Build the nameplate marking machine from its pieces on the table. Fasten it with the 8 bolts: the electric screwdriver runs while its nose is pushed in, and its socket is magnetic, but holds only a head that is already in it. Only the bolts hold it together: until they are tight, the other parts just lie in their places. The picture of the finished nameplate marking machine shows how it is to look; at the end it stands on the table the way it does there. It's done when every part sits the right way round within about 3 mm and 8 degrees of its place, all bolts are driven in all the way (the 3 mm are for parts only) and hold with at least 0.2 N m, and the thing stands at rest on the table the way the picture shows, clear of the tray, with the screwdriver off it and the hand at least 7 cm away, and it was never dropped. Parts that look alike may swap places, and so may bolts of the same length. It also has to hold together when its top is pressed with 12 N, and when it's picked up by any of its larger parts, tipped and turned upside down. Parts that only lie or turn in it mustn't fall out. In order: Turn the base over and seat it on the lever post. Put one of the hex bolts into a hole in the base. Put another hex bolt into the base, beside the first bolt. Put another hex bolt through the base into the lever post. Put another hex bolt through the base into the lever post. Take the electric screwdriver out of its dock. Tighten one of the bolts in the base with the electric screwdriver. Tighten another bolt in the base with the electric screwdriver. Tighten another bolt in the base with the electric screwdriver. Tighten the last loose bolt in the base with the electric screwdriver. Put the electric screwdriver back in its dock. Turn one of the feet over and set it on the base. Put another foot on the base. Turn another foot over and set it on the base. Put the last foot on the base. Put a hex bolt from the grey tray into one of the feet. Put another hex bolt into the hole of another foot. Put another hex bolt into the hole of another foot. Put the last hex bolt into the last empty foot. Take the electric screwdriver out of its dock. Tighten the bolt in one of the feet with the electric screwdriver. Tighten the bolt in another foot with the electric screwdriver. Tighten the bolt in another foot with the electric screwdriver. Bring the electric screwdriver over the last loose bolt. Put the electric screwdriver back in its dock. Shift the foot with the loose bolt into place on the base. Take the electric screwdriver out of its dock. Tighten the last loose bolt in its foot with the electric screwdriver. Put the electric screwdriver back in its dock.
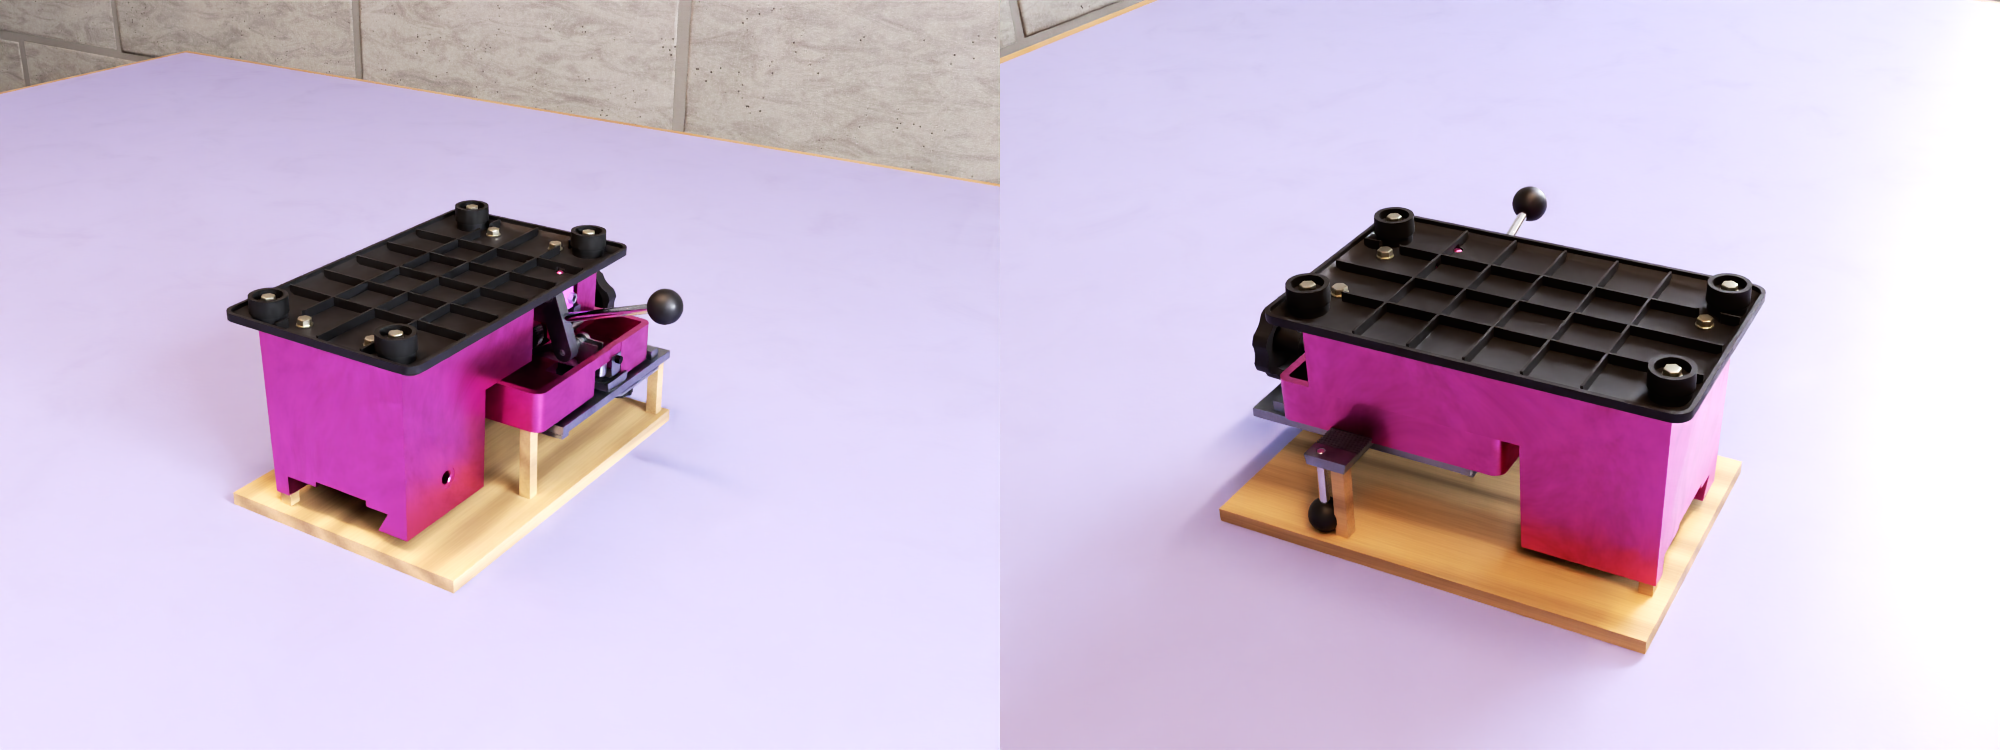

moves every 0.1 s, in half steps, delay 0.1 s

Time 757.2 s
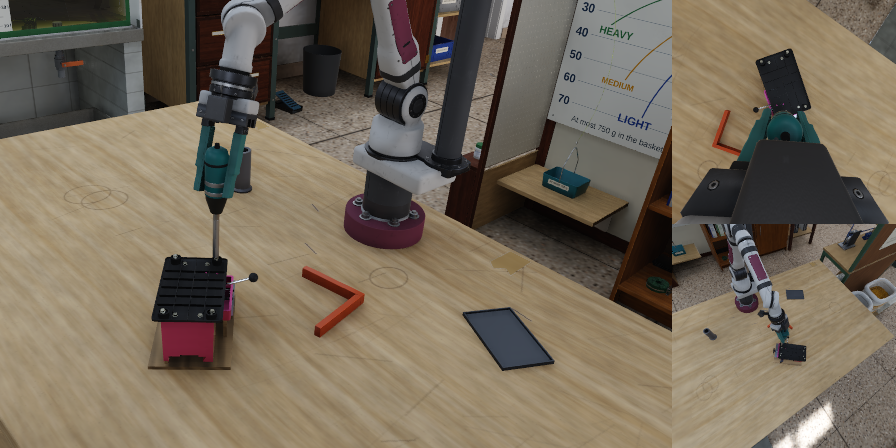C529 R461617477488594467406500533037

hold
hold
R502504500
hold
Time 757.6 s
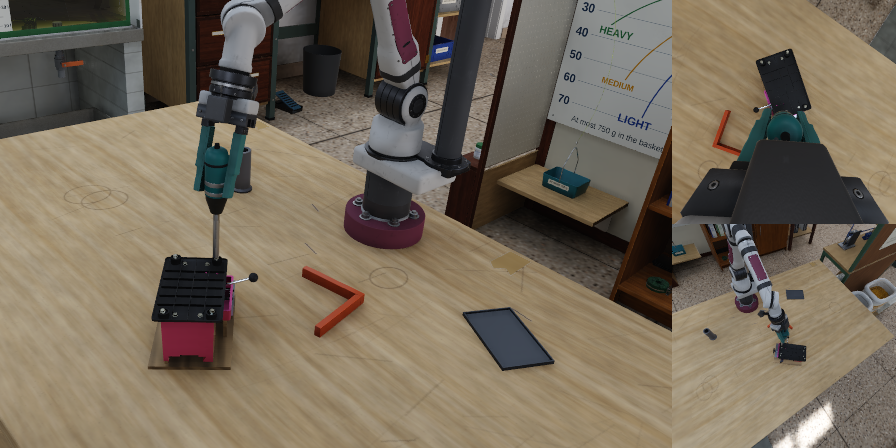C529 R461617477488594467406500533037

R502506500
R500506502
R500506502
R500506500
